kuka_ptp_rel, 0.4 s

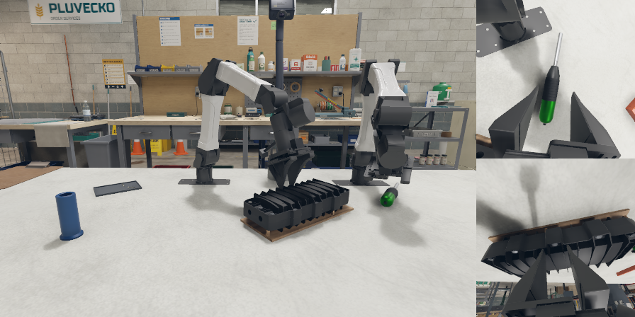R joints 50 9 106 42 96 13, 303 -25 74, 33 23 -91, -58 82 -1, 40. L joints 14 11 113 82 105 -18, 238 315 85, -34 36 -87, 61 79 9, 60. Camera 1019 -143 312, -97 -3 -22, -3 100 0

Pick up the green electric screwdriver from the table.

R: PTP_REL {A1 0.00, A2 -0.99, A3 -0.01, A4 0.00, A5 0.00, A6 0.00}
